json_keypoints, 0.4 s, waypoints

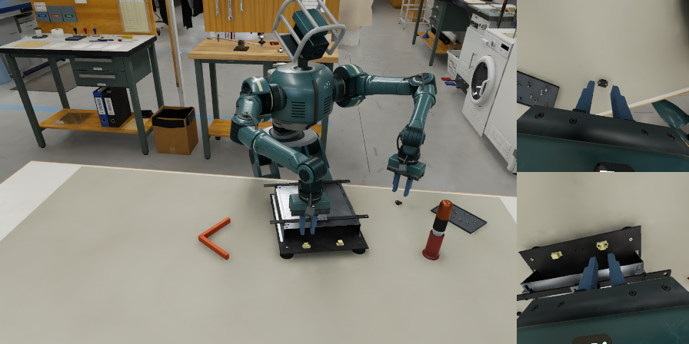R 615 -263 82, 0 -1 -100, -26 -97 1, 20. L 538 142 69, 0 0 -100, -90 -43 0, 30. Base. Camera 1363 -692 822, -80 29 -53, 36 93 -2
{"right": {"points": [615.4, -262.1, 201.7, 620.1, -244.0, 81.5, 609.7, -282.2, 81.9]}, "left": {"points": [537.7, 142.6, 189.3, 515.3, 131.7, 69.3, 560.6, 153.3, 69.4]}, "base": [0.0, 0.0, 0.000]}

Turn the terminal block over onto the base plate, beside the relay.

{"right": {"points": [615.3, -262.2, 201.8, 620.0, -244.1, 81.6, 609.7, -282.3, 82.0]}, "left": {"points": [533.2, 140.4, 136.2, 510.4, 131.0, 16.2, 556.7, 150.0, 16.3]}}
